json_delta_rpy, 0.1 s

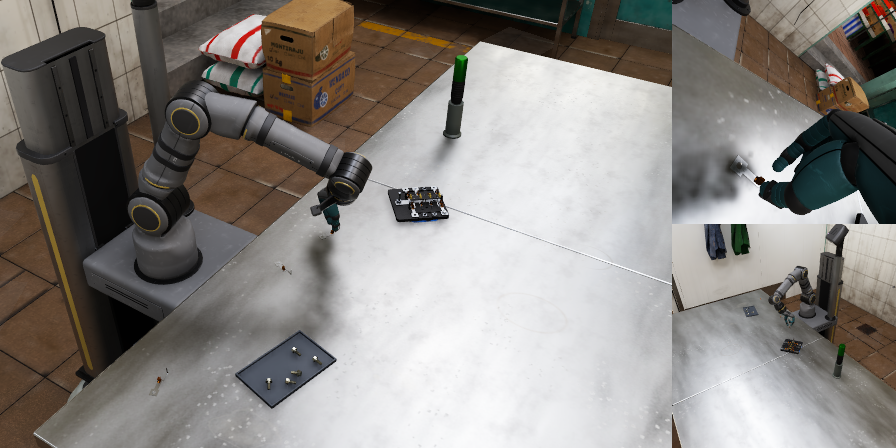R 370 188 27, 8 7 -99, -83 56 -2, 5, tips 13 26 104, 13 52 105, 5 36 62. Base. Camera 998 -835 949, -41 68 -61, 85 52 1

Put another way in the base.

{"arm": {"position": {"x": 0.1, "y": 0.0, "z": -2.2}, "grip": 0.07}}
